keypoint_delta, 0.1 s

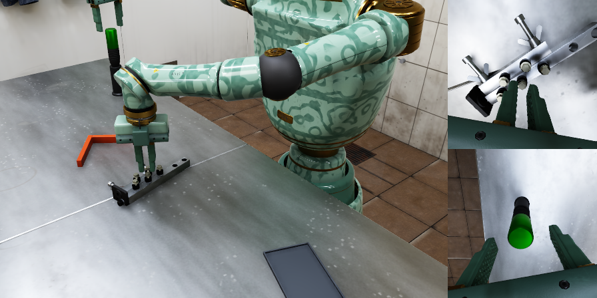R -361 376 1397, 1 100 0, -61 0 -79, 70. L -176 548 845, 1 100 0, 100 -1 7, 14. Base. Camera 613, 0 51 86, 100 0 0

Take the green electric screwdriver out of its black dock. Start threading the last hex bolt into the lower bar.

R501528503493499493504499507 L500508501499499500499499499 B500500500
